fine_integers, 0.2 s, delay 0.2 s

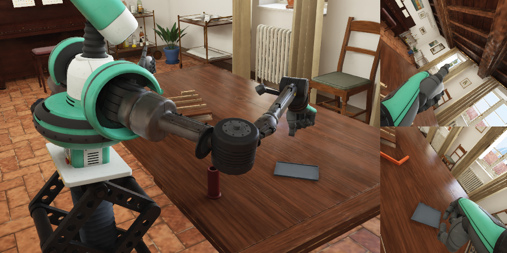R 570 -277 183, 1 0 -100, 87 49 1, 2, tips 18 35 106, 18 59 108, 7 44 75, -10 40 66, -21 39 60. L 463 451 303, 94 -22 25, -19 -97 -12, 0, tips 69 -93 79, 21 -34 76, 5 -28 64, -11 -26 60, -26 -30 66. Base. Camera -230 -1033 706, 44 79 -41, 86 -50 -4
56970,-27682,18280,15798,27072,55,154,1768,3475,10615,1829,5903,10763,661,4354,7461,-992,4022,6612,-2130,3900,5980,46305,45133,30313,18454,-3242,24220,0,6944,-9344,7883,2105,-3420,7592,538,-2827,6435,-1072,-2630,6033,-2605,-2958,6575,0,0,0

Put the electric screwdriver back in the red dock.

56956,-27713,18281,15806,27046,90,172,1738,3413,10641,1822,5899,10765,658,4363,7481,-1069,4022,6612,-2080,3879,5919,46386,36523,32052,16958,-5077,22992,0,6444,-9537,8049,2122,-3445,7036,512,-3092,5940,-1098,-2827,5542,-2623,-3113,6135,4,10,0
